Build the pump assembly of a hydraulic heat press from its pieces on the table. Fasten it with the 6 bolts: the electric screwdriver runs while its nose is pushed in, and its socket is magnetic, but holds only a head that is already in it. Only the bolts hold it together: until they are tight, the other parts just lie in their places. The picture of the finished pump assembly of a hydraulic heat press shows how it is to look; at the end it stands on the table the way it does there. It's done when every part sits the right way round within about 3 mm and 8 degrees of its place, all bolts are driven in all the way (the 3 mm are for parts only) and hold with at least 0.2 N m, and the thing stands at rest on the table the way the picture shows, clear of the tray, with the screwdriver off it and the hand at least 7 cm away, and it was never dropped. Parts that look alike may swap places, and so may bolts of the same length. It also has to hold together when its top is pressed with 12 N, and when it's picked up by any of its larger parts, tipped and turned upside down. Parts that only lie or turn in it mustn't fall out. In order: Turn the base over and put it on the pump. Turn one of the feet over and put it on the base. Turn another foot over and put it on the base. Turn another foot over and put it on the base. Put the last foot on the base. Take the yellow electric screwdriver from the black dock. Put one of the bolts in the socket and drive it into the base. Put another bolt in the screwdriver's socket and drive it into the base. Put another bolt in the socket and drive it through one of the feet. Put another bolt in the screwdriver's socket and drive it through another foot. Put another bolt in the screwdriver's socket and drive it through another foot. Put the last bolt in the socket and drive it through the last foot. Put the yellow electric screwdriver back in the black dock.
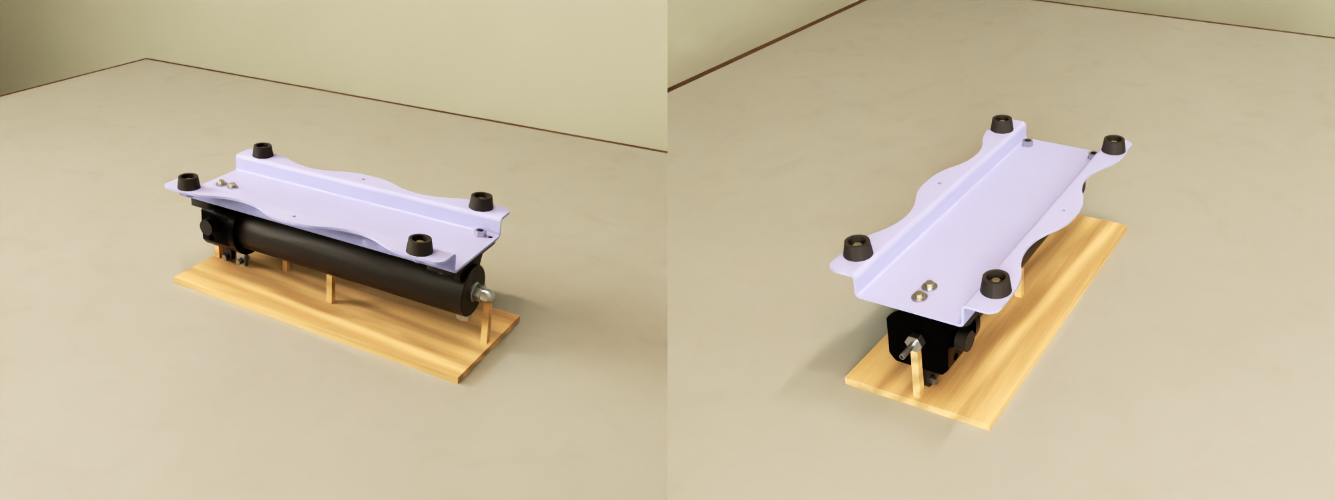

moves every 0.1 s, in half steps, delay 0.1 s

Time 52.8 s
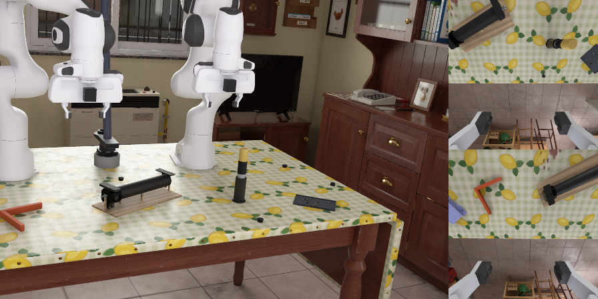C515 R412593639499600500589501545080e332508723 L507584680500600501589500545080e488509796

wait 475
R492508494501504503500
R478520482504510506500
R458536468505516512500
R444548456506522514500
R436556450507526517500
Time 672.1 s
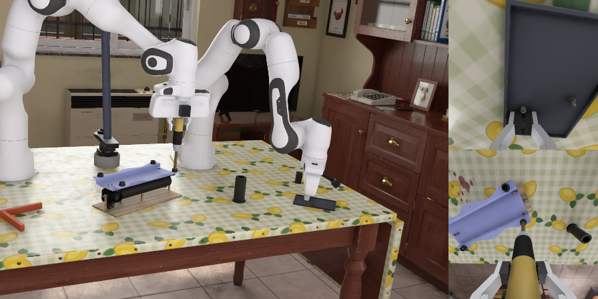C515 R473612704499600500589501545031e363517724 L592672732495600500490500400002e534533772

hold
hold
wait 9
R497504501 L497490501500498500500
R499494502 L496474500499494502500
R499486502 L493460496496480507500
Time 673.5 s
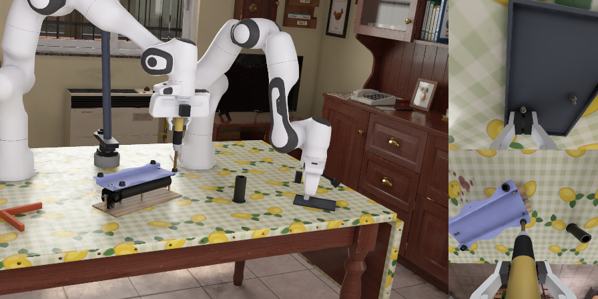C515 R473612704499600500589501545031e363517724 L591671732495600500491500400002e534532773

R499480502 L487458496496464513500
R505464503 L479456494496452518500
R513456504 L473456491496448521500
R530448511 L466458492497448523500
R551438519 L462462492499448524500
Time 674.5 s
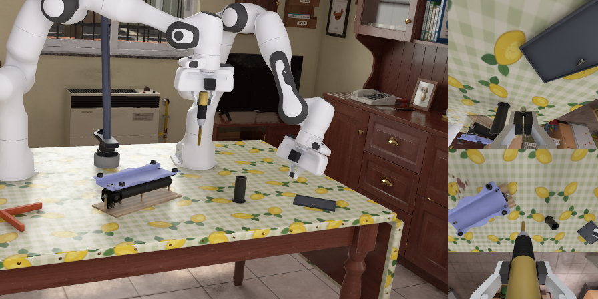C515 R493590711499600500589501545031e373522725 L575651728468593482571511430002e522520782

R523522507 L449480490508452529500
R505522498 L449480490510452530500
L449482490512454530500
L449484490515456532500
L448484492515456532500
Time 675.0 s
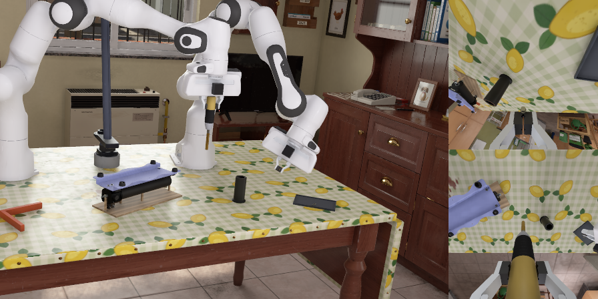C515 R498593713500600500589500545031e379527725 L561646726454585474587538469002e517517785

L446482491518456531500
R500498500 L445484488520458532500
L449486490521460533500
L450490493521460535500
L451488491522460536500
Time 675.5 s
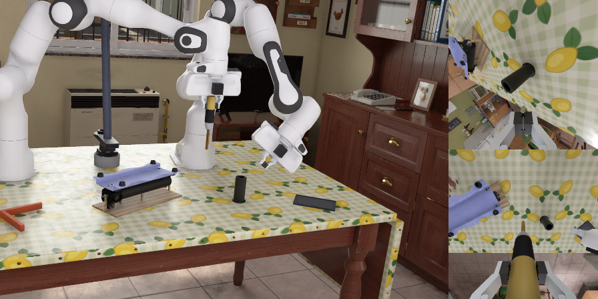C515 R498593713500600500589500545031e379527725 L546642723442575467575564513002e513515787

L449490490524464537500
L447490489525466535500
L447494489527466536500
L449494490529468537500
L451494491529470537500
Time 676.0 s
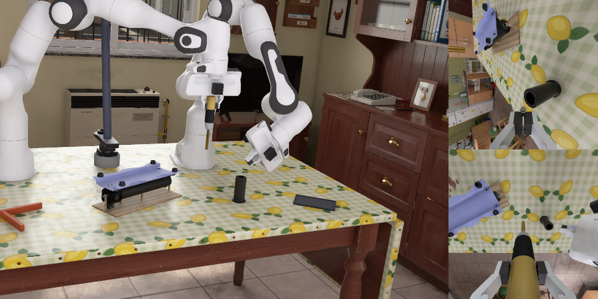C515 R498593713500600500589500545031e379527725 L531639720430561462536575555002e510514787

L449492490529472537500
L447494489530472539500
L448496488531474540500
L449496490533476541500
L448494492534478539500
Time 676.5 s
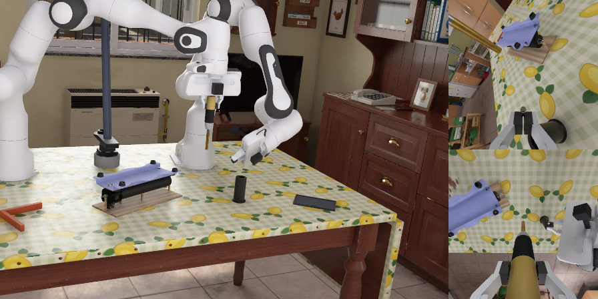C515 R498593713500600500589500545031e379527725 L519638717422547459497563578002e510514785

L448494492534480539500
L449496490534482539500
L449498490535484542500
L452498489535486542500
L453498490534488539500
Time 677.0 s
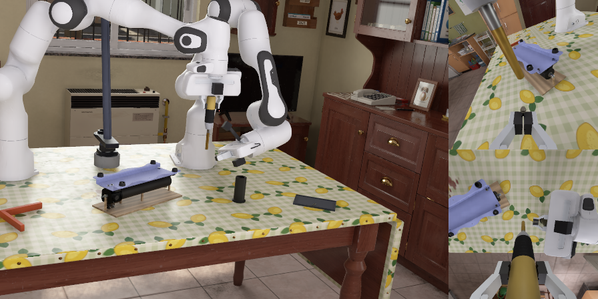C515 R498593713500600500589500545031e379527725 L505637714415531458465526590002e512516782

L461498494527490531500
L470498496520494523500
L486498497512498513500
hold
hold
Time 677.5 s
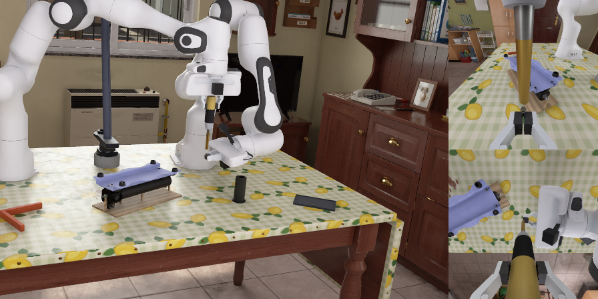C515 R498593713500600500589500545031e379527725 L498636713412520457456499590002e514518778

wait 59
R500502500
R503506499
R503510499
R501512498
R501508498
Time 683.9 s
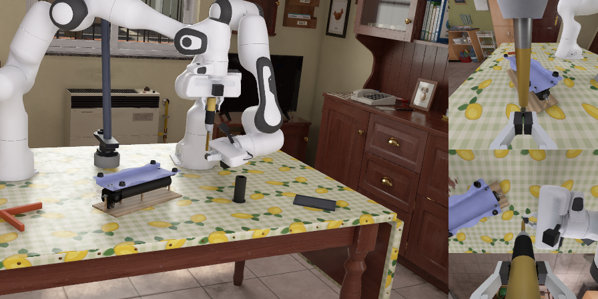C515 R498595713500600500589500545031e379527725 L498636713412520457456499590002e514518778

R501504498
hold
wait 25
R501500503
R501502503
R501508503
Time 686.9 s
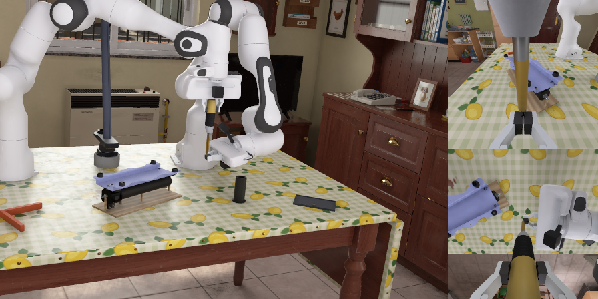C515 R499596713500600500589500545031e379528725 L498636713412520457456499590002e514518778

R500510500
R500514500
R500516500
hold
R498512499
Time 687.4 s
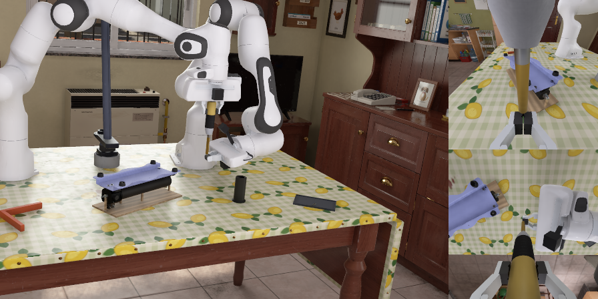C515 R499598713500600500589500545031e380528725 L498637713412521457456499590002e514518778

hold
hold
hold
R501504498 L500496500
R500498500
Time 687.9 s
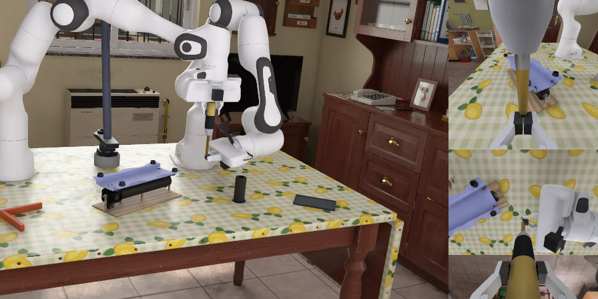C515 R499598713500600500589500545031e380528725 L498636713412520457456499590002e514518778

hold
R500506500
hold
R500502500
R500496500
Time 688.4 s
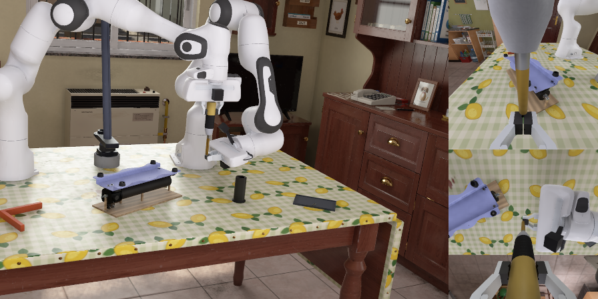C515 R499598713500600500589500545031e380528725 L498636713412520457456499590002e514518778

R500498500
hold
hold
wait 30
L500500500500500500514
L500500500500500500508
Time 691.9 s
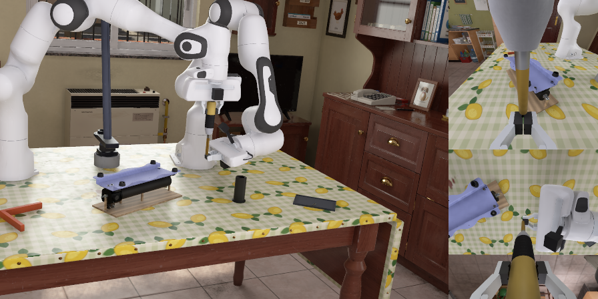C515 R499598713500600500589500545031e380528725 L498636713412520457456499590002e514518778

hold
hold
hold
hold
hold
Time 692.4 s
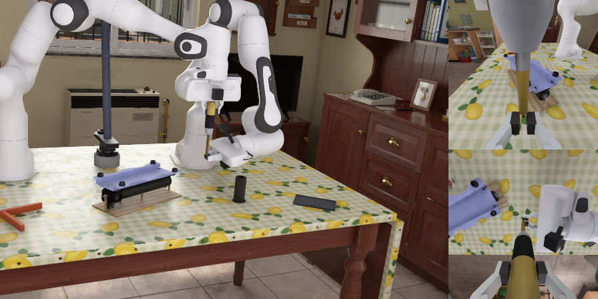C515 R499598713500600500589500545031e380528725 L498636713412520457456499590009e514518778

hold
R500494500 L504500502
R500482500 L513496509
R495470502 L526494515498500499500
R473462504 L533494514495502493500
R448464510 L536496513487504485500
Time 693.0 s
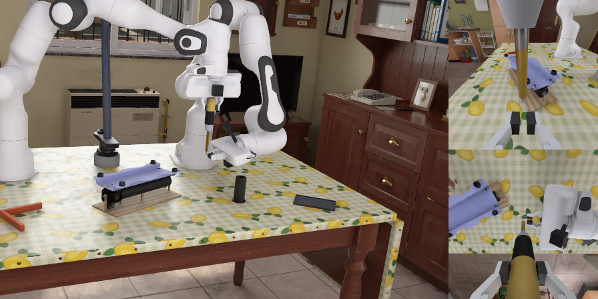C515 R496593713500600500589500545031e377526725 L502635715412521457457502590009e514517780

R423474515 L543500512477508475500
R405490520 L550504512470512465500
R394504519 L555506510469514460500
R395510517 L557506506469516460500
R397522513499500502500 L558506504469520460500
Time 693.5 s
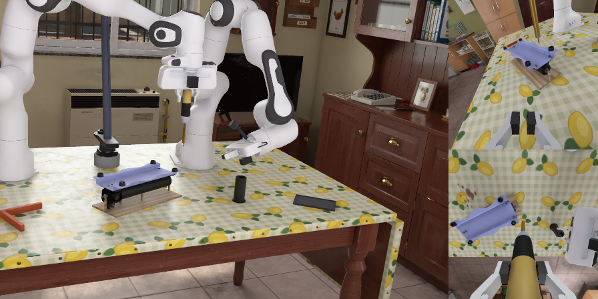C515 R475591717501600500589500545031e359515726 L514636718416535459470533589009e513516783

R404532513 L558506504469522460500
R418544513 L559508503469522460500
R437550509 L556512504470524461500
R466546505499500502500 L555512501473526460500
R489534504 L556512499475528461505
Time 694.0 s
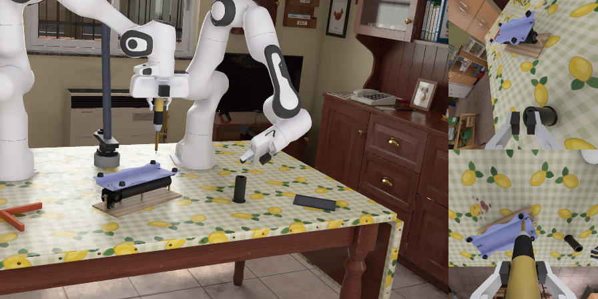C515 R453602720500600499589500545031e341509726 L530638719424553463507563577009e513515785

R499518502 L558512500474528462500
L557512502474530462500
L557512502476532463500
R500498500 L556514499478534464497
L556516499479536465500
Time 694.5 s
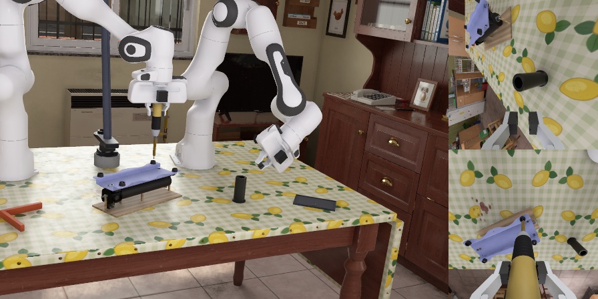C515 R453605720500600499589501545031e341509726 L545641719435569469550570552014e515516784

L556514499479536465500
L555514498481538466500
L555518498483540467500
L553518497483540467500
L556518499486540466500
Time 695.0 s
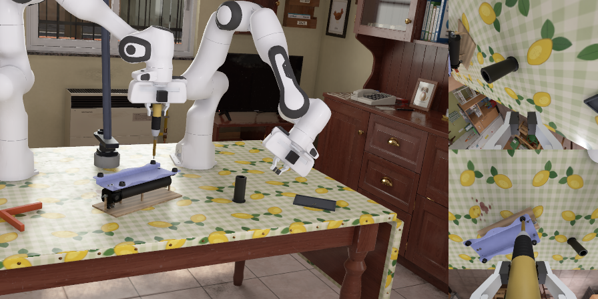C515 R453605720500600499589501545031e341509726 L560646719449582476582555515011e519519782

L556518499487542467504
L556520499488544470500
L556518499490546470500
L556518499492546471497
L555518498495546470500
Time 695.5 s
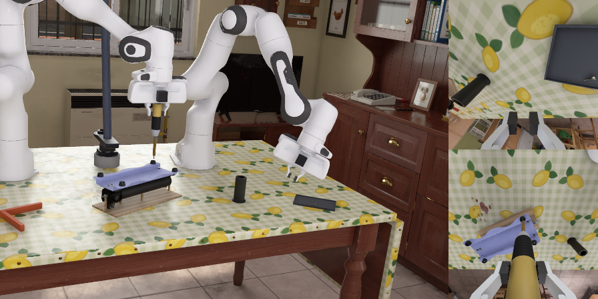C515 R453605720500600499589501545031e341509726 L577651719467593484591527468015e524523778

L555520498496546471500
L553524497497548474500
L553528497499548475500
L550532498501548476500
L546534498503548477500
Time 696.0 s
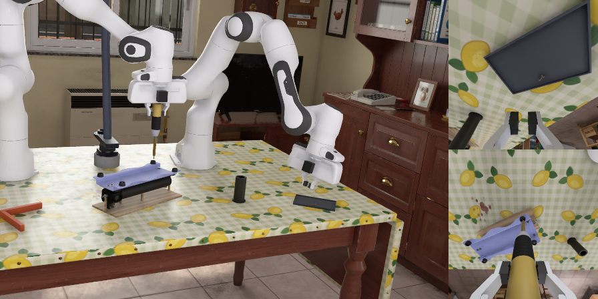C515 R453605720500600499589501545031e341509726 L591658718484599493571506430012e530528774

L538536499504544479500
L528536498503538481500
L515534501502522487500
L504532502501508494500
L501520503
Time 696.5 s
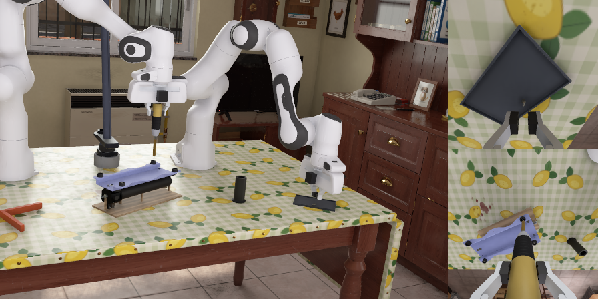C515 R453605720500600499589501545031e341509726 L598667718496600498549500413012e534534769

L499508502
hold
hold
hold
hold
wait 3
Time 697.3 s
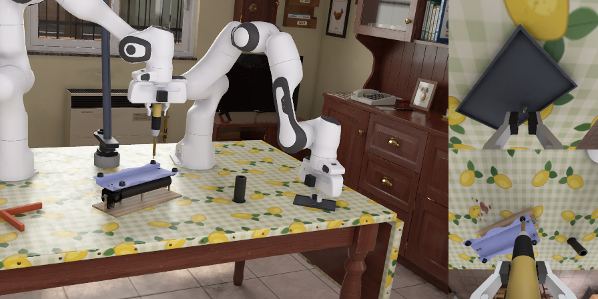C515 R453605720500600499589501545031e341509726 L598668719497600498549500413012e535535769

hold
hold
hold
hold
hold
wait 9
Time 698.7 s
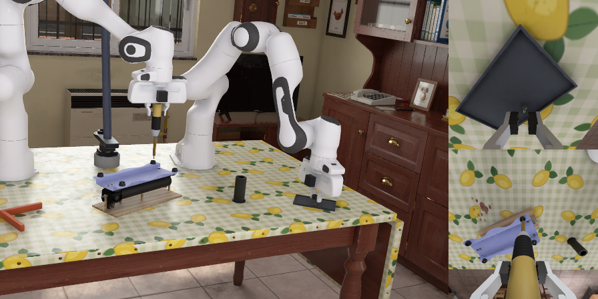C515 R453605720500600499589501545031e341509726 L598668719497600498549500413012e535535769

hold
hold
hold
hold
hold
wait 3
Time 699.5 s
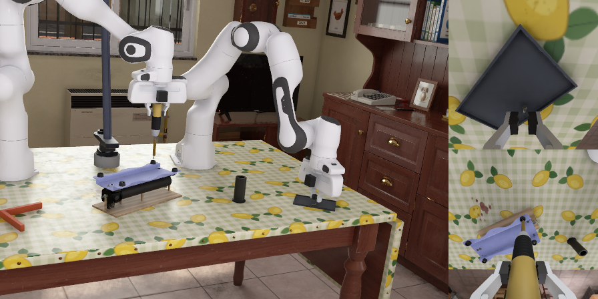C515 R453605720500600499589501545031e341509726 L598668719497600498549500413012e535535769

hold
hold
hold
hold
hold
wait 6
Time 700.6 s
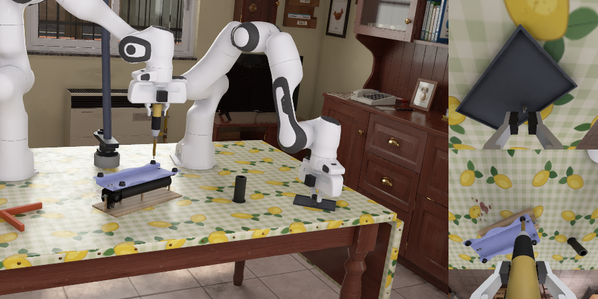C515 R453605720500600499589501545031e341509726 L598668719497600498549500413012e535535769

hold
hold
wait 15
R500502500
R499512497
R497516496
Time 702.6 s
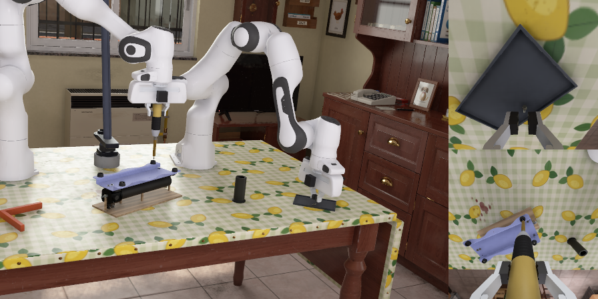C515 R453606720500600499589501545031e341509726 L598668719497600498549500413012e535535769

R498512499
R500504500
R500502500
hold
hold
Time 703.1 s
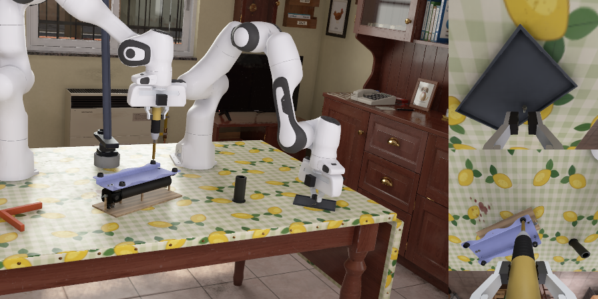C515 R453608720500600499589501545031e342509726 L598668719497600498549500413012e535535769

hold
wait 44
R500500500
R499504502
R497506501
R499506502
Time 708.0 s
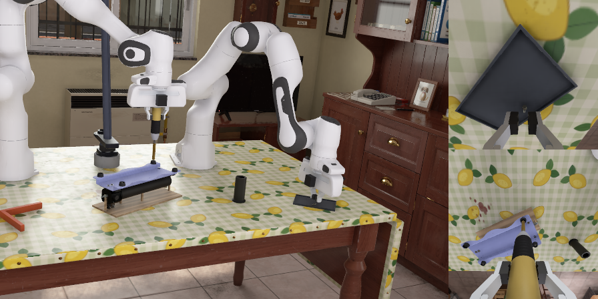C515 R453609720500600499589501545031e343509726 L598668719497600498549500413012e535535769

R500504500
hold
hold
hold
hold
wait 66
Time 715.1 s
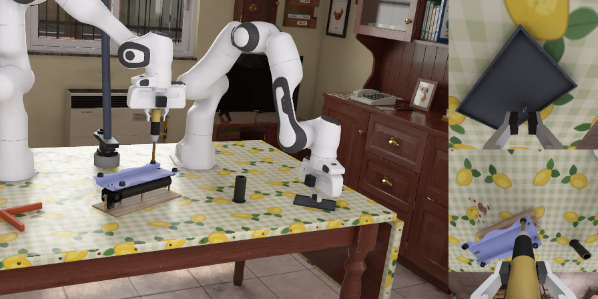C515 R452610720500600499589500545031e343510726 L598668719497600498549500413012e535535769

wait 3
R500502500
R500506500
R500510500
R500510500
hold
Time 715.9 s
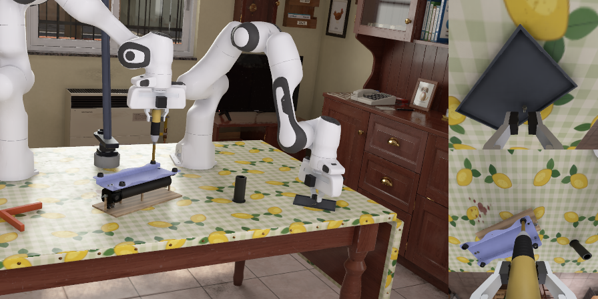C515 R453611720500600499589501545031e343510726 L598668719497600498549500413012e535535769

hold
hold
hold
hold
R498510499
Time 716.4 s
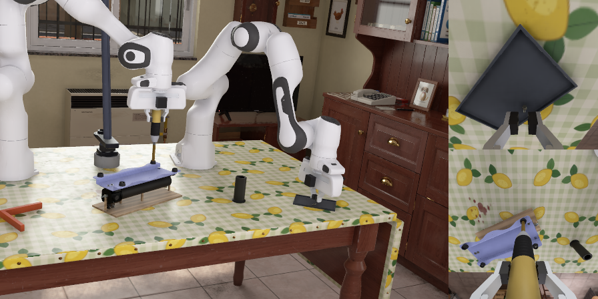C515 R453611720500600499589501545031e344510726 L598668719497600498549500413012e535535769

hold
hold
R500510500
hold
hold
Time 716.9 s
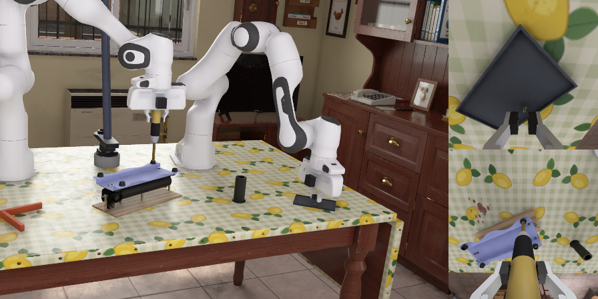C515 R453611720500600499589501545031e344510726 L598668719497600498549500413012e535535769

hold
R497510501
hold
hold
R500510500
